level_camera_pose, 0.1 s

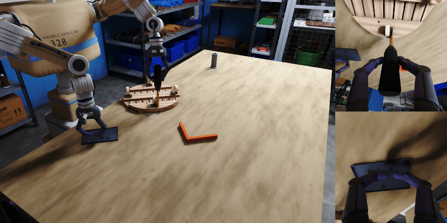R -310 585 783, 0 100 0, -100 0 -1, 8, tips 0 -13 130, 0 12 131. L -46 428 1013, 4 96 -27, 96 4 28, 26, tips 0 20 145, 0 -22 145. Base. Camera 606, 0 51 86, 100 0 0
R423646446500600500400500499008t500500500i500500500 L488607503504596473596504528026t500500500i500500500 B500500500

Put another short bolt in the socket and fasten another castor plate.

R423646446500600500400500499009i500499500 L488608503504596473596504528011t500469483i500545472
